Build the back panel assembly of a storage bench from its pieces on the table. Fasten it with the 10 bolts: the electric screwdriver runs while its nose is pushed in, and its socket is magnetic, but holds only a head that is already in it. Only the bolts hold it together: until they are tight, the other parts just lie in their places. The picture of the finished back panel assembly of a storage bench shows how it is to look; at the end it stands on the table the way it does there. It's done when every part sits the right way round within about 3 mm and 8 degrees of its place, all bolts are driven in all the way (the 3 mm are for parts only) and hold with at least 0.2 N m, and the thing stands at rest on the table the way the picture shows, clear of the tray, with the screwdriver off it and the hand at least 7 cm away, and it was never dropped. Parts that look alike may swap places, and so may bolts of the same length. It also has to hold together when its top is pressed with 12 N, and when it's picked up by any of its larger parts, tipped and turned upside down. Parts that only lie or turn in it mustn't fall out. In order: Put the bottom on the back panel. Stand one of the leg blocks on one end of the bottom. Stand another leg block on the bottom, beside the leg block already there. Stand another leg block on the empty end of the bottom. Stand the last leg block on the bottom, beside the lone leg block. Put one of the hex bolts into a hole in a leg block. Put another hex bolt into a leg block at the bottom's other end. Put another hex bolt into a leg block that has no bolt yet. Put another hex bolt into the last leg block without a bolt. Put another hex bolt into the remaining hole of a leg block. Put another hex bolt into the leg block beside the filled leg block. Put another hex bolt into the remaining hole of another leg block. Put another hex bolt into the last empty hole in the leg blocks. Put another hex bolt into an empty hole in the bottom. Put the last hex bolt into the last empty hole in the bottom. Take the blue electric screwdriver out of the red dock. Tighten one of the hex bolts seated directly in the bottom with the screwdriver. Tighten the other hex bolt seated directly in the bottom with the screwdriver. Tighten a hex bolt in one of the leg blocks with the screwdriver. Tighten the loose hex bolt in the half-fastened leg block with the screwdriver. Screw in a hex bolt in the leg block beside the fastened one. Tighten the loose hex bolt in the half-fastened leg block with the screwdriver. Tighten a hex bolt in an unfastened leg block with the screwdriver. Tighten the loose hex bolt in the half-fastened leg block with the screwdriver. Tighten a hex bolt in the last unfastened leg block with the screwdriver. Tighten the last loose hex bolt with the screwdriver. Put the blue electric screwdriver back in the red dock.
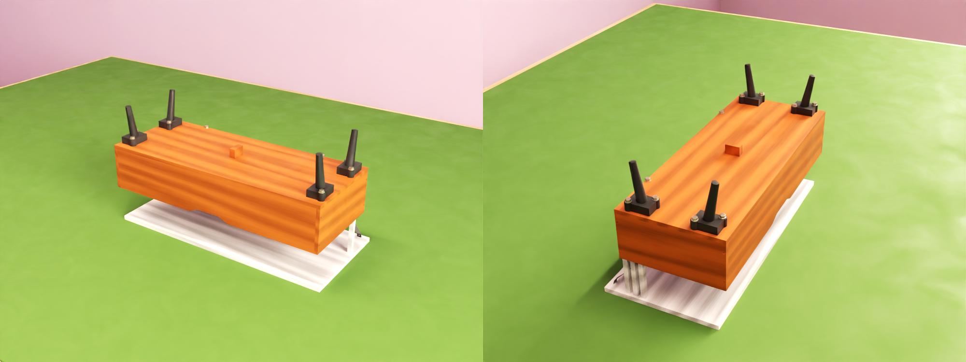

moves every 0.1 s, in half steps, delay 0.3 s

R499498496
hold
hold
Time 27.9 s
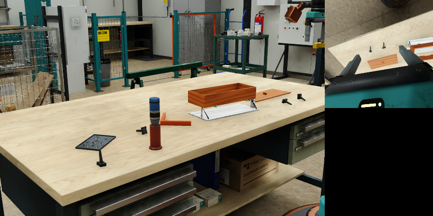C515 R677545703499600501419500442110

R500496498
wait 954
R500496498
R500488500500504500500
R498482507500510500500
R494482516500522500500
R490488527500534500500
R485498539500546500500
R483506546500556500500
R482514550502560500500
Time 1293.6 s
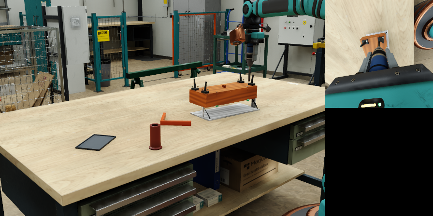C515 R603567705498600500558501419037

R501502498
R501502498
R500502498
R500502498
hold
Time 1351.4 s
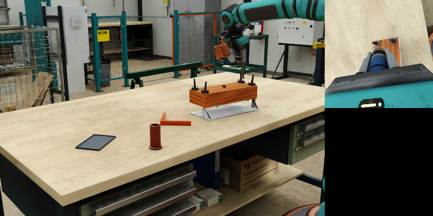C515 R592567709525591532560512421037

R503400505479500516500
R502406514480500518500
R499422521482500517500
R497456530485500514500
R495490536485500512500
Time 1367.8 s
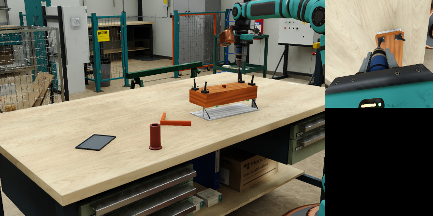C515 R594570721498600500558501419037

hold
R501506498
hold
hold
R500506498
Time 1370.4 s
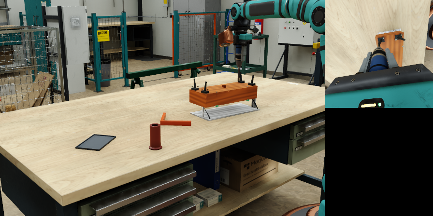C515 R592570720503600503559501419037

R472504478516500475500
R474506480515500478500
R477506481514500480500
R484498486509500487500
R489488488503500495500
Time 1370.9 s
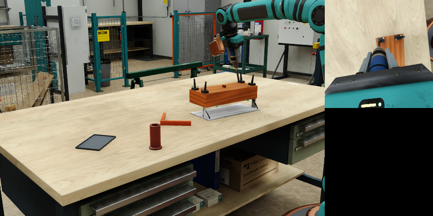C515 R586571716529593521559501419037

R496480493
R499476496
R500482498
hold
hold
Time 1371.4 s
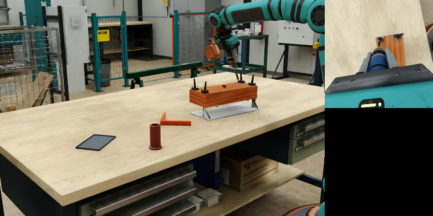C515 R584569714532592524559500419037

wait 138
R501492498
R499484496
R493468496500500502500
R479450491499500504500
R461438485496502509500
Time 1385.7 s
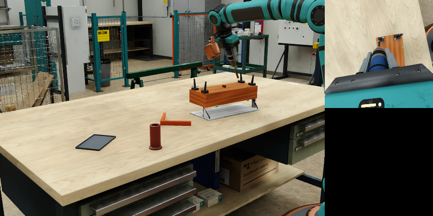C515 R584567714533592524559500419037

R436432475492502517500
R415436468487502522500
R399446460486500526500
R389460454484500527500
R385474447484500525500
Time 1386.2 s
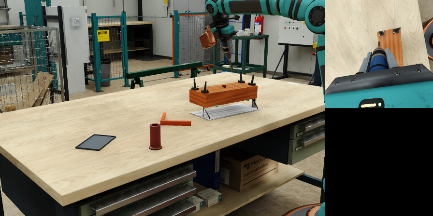C515 R573555710524595519558502418037

R388486442482500525500
R391500437481498523500
R397514435483498521500
R407528433487498516500
R425542439490500511500
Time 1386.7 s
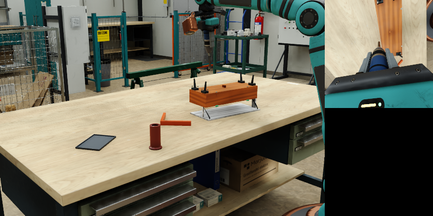C515 R548550699506600506558502418037

R448550451
R471548466
R491538480
R501526487
R505514495
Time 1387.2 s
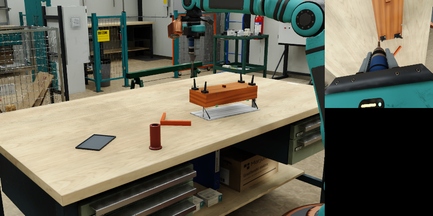C515 R532559687498600500558501419037

R505508497
hold
hold
hold
hold
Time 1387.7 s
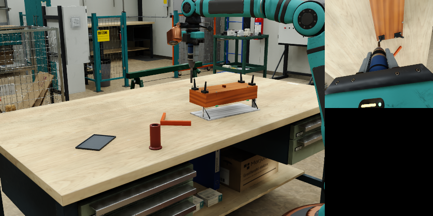C515 R532564685498600499558501419037

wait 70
R502498500
R504500499
R506504499
R508504498
R507504496
R505504497
R503504497
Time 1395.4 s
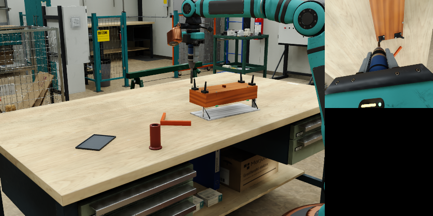C515 R533565685498600500558501419037

R502502500
R502502500
R502502500
R502502500
R502502500
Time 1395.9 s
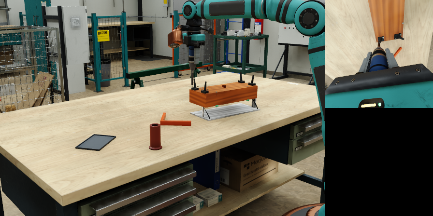C515 R533567685498600499558501419037

R502504500
R502506500
hold
hold
hold
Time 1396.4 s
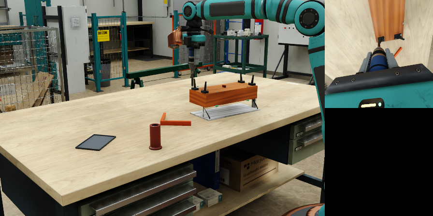C515 R533568685498600499558501419037

hold
R502502500
hold
hold
hold
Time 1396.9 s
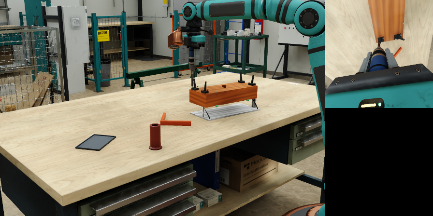C515 R533568685498600499558500419037

hold
hold
hold
hold
hold
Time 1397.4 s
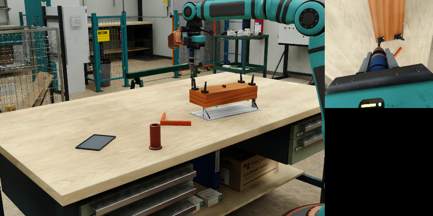C515 R533568685498600499558500419037

hold
hold
hold
hold
hold
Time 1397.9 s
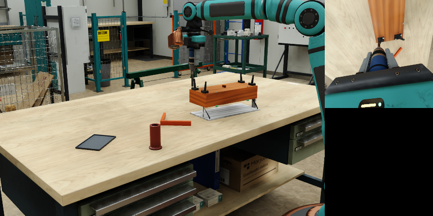C515 R533568685498600499558500419037

R502504500
R502506500
hold
R502506500
hold
hold
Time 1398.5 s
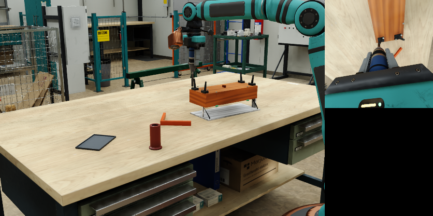C515 R533568685498600499558501419037

hold
R502506500
hold
hold
hold
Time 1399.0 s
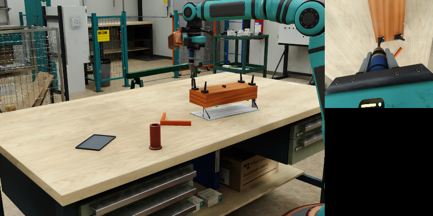C515 R534569685498600499558501419037

hold
hold
R502506500
hold
hold
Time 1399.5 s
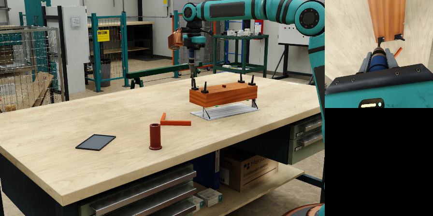C515 R534569685498600499558501419037

hold
R502506500
hold
hold
hold
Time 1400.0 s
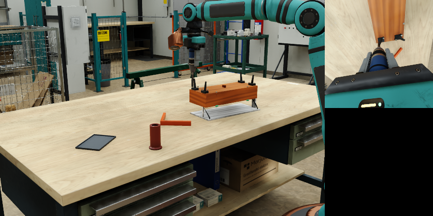C515 R534569685498600499558501419037

hold
hold
R502506500
hold
hold
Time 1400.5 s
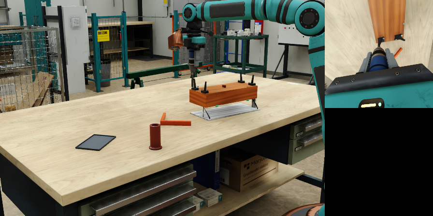C515 R534569685498600499558501419037

hold
hold
R502506500
hold
hold
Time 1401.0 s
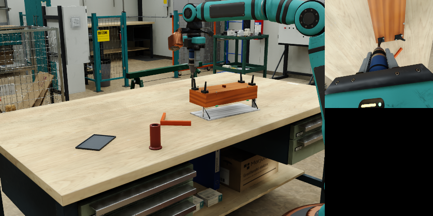C515 R533570685498600499558501419037

hold
hold
hold
R502506500
hold
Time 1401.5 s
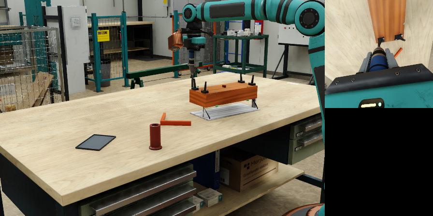C515 R533570685498600499558501419037

hold
hold
hold
hold
hold
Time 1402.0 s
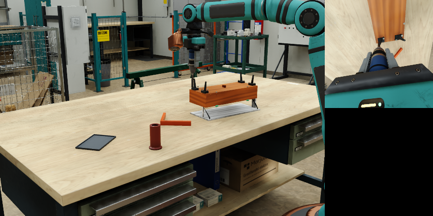C515 R533570685498600499558501419037

hold
hold
hold
R502504500
hold
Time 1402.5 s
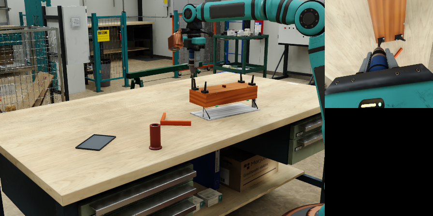C515 R533570685498600499559501419037

hold
hold
hold
hold
hold
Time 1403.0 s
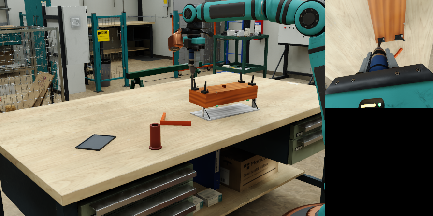C515 R533570685498600499558501419037

hold
R501498498502500500500
R499496494505500497500
R493496487512500491500
R487498481517500485500
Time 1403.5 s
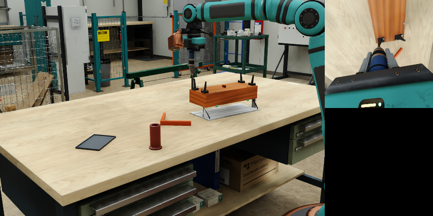C515 R533570685498600499558501419037

R481500476522500482500
R480502472524500480500
R479504472524500480500
R480506472522500482500
R483506475520500482500
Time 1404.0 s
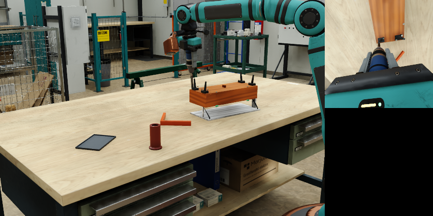C515 R530570681511598515558506419037

R486504477517500485500
R490496484510500491500
R495486489503500497500
R500478494
R501476498
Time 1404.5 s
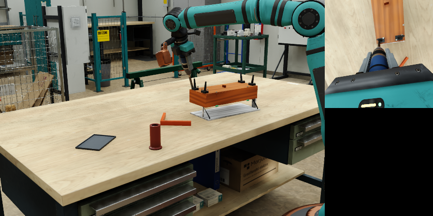C515 R526571676525591532560511420037

hold
hold
hold
hold
hold
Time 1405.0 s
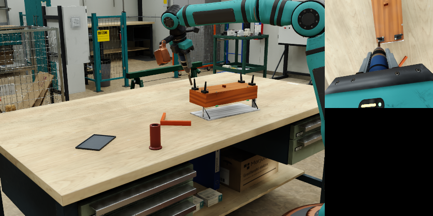C515 R526568676525591532560511420037

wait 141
R502492501
R503484503
R501470510497500503500
R497452519491500506500
R498434532483500515500
R506418540474500521500
R526412537470500526500
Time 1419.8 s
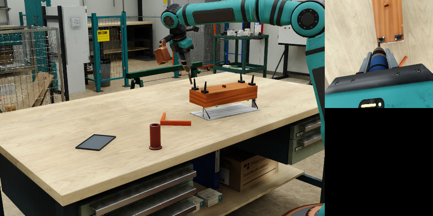C515 R525564678524592530560510420037

R548414525468500527500
R564430507471500526500
R568450491477500522500
R560478485482500517500
R544502485
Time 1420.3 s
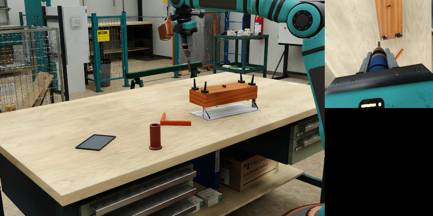C515 R530548684508599510559504419037

R525528492
R511552493
R505566497
R503568497
R504558499
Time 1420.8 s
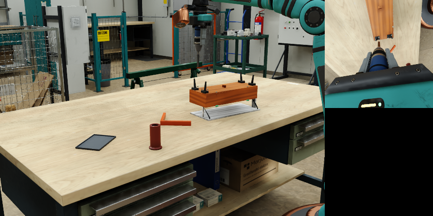C515 R540547682498600500558501419037

R504544499
R502528500
R500516500
R498508500
R500502500
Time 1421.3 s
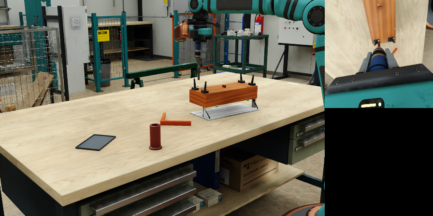C515 R540562682498600500558501419037

hold
hold
hold
hold
hold
hold
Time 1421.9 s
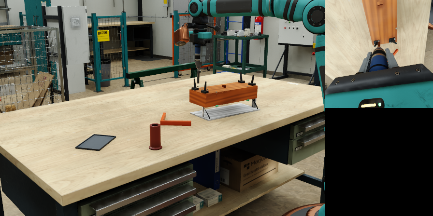C515 R540564682498600500558501419037

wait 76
R502498500
R502500500
R502502500
R500504500
R500506500
R500506500
R502504500
R502502500
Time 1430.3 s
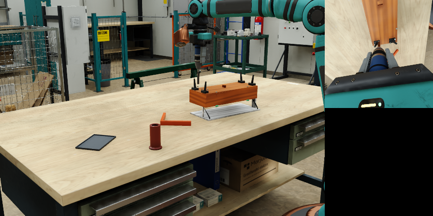C515 R540566682498600500558501419037

R502502500
R502502500
R502502500
R502504500
R502504500
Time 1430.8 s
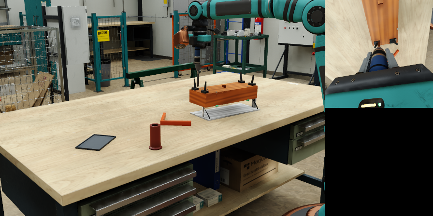C515 R540567682498600500558501419037

R502506500500500500500
hold
hold
R501504498
hold
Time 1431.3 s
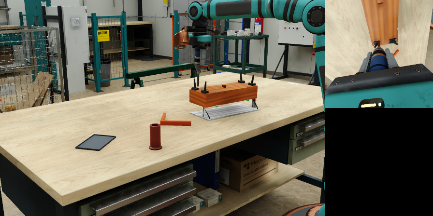C515 R540568682498600500558501419037

R502504500
hold
hold
R502500500
hold
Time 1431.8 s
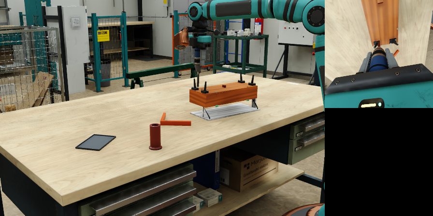C515 R540568682498600500558501419037

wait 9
R502504500
R502506500
R502506500
R502506500
R502506500
hold
hold
